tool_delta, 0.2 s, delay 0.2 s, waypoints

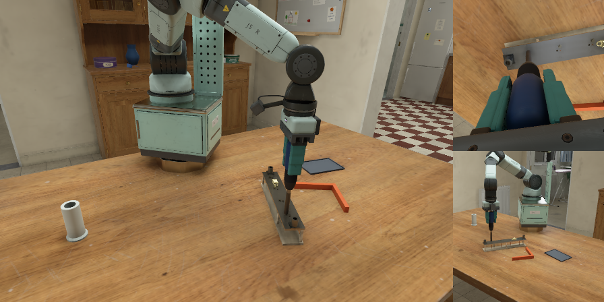R 154 284 578, 0 100 1, -7 -1 100, 36. Camera 472, 1 40 92, 100 -2 0

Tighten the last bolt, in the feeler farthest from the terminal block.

R500500502501500500465
